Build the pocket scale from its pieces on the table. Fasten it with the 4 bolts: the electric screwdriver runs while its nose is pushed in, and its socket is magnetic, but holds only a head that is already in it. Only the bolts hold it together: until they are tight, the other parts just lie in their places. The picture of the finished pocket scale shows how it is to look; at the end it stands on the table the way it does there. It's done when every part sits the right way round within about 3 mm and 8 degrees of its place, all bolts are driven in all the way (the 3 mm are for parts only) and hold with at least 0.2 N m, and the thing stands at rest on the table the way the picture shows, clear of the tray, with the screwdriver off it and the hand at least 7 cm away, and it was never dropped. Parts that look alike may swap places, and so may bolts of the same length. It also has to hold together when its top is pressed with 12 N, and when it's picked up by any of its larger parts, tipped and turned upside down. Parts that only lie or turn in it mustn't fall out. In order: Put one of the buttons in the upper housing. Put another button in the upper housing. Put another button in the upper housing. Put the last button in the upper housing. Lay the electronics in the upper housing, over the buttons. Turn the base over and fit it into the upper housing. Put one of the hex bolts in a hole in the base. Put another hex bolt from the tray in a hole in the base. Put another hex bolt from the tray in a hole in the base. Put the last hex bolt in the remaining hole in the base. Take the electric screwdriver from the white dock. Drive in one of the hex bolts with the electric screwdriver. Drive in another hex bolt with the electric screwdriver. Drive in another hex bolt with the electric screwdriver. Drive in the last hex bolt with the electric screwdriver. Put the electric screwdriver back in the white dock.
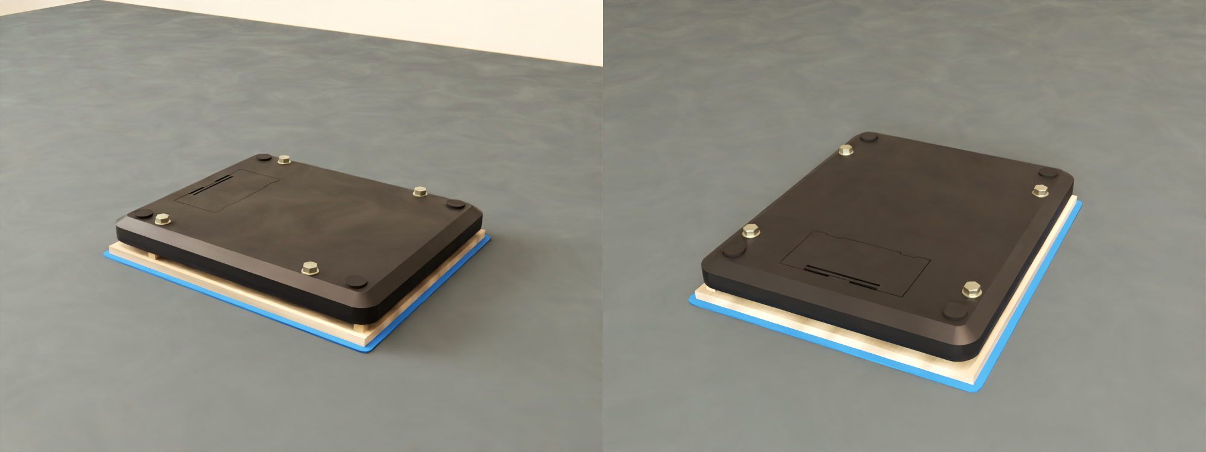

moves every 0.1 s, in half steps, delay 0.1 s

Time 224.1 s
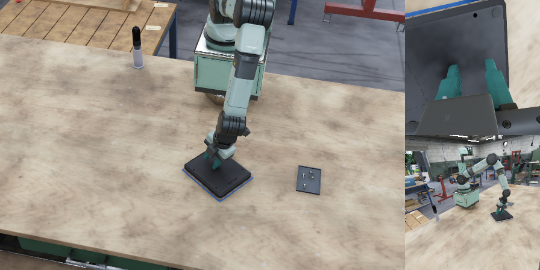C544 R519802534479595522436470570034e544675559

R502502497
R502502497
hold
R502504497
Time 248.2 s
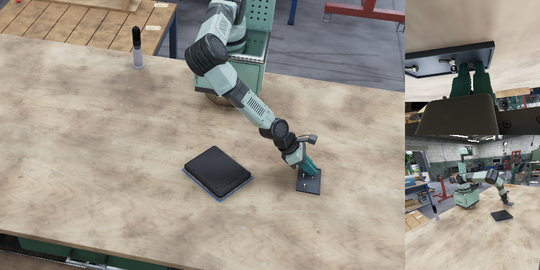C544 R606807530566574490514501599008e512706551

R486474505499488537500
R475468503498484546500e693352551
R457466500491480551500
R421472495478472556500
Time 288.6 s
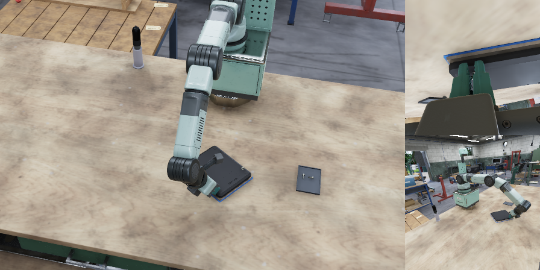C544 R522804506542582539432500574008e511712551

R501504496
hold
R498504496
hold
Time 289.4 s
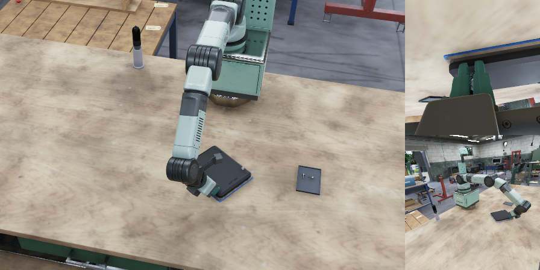C544 R522804506543582539433500574008e510713551

R496504502
R495504504
hold
R496504505
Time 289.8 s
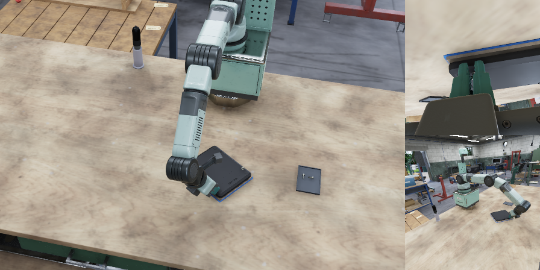C544 R521804506543582538433501574008e510712551

R498504506
hold
R501504506
hold
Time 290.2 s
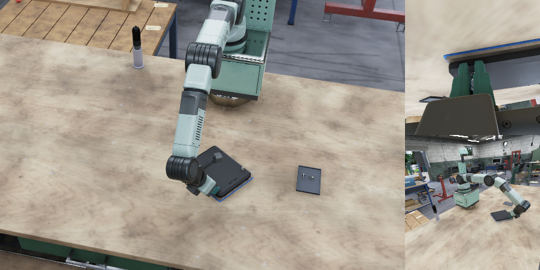C544 R521804506543582537433501574008e510711551

hold
R504504505
R505504504
R503504502
R502504501
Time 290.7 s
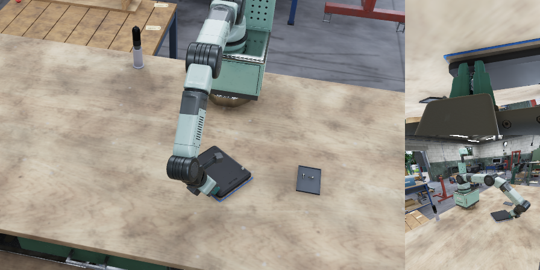C544 R522804506542583537433501574008e510711551

hold
R500504500
hold
hold
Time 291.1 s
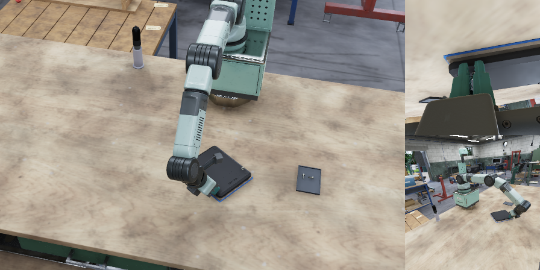C544 R522804506542582538433500574008e510712551

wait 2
R502504501
R503504502
R505504504
hold
R506504502
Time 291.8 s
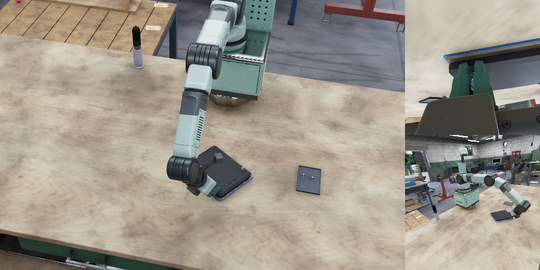C544 R522804506542582538433500574008e510711551

hold
R507504500
hold
R507504498
hold
R505504496
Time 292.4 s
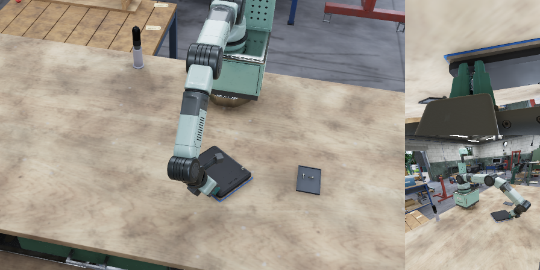C544 R522804506542582538433500574008e511712551

hold
R504504495
hold
R501504496
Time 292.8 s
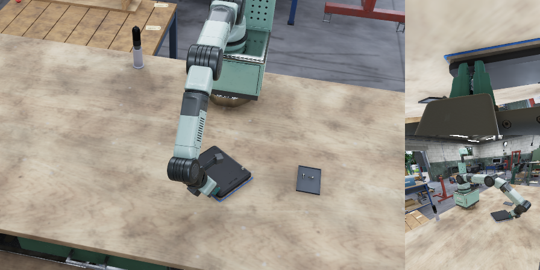C544 R522804506542582539432500574008e511713551

hold
R500504497
hold
R497504498
hold
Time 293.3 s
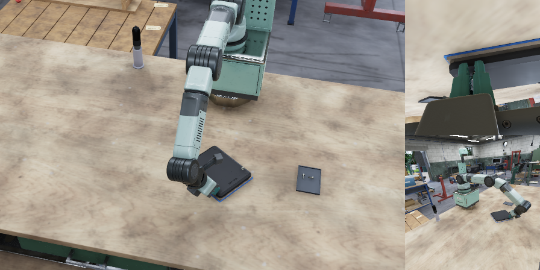C544 R522804506542582539432500574008e510713551

R496504499
R496504502
hold
R495504504
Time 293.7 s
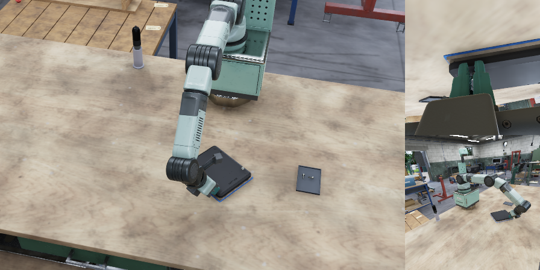C544 R521804506543582538433501574008e510712551

hold
R496504505
R495504506
hold
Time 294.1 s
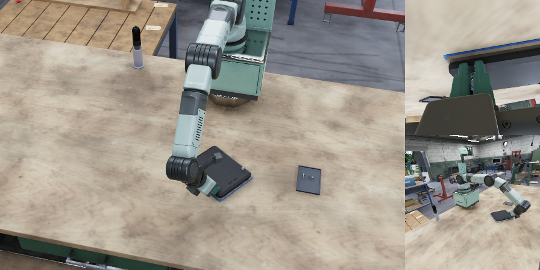C544 R521804506543582538433501574008e510711551

R497504508
hold
R500504507
hold
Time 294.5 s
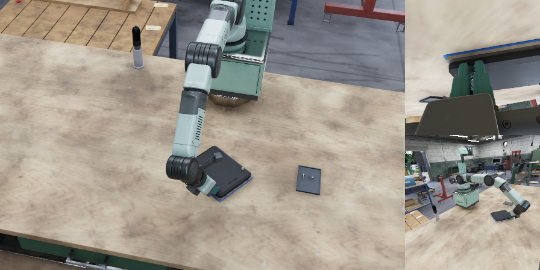C544 R521804506543582537433502574008e510711551

hold
R502504507
hold
R504504505
R505504504
R503504502
R502504501
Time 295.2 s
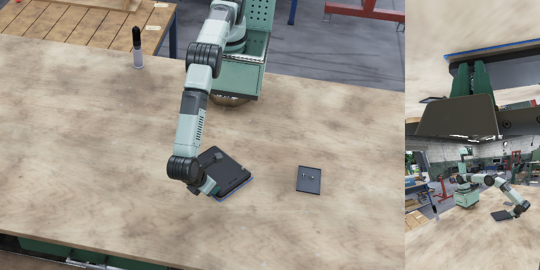C544 R522804506542583537433501574008e510711551

hold
hold
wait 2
Re492502501
hold
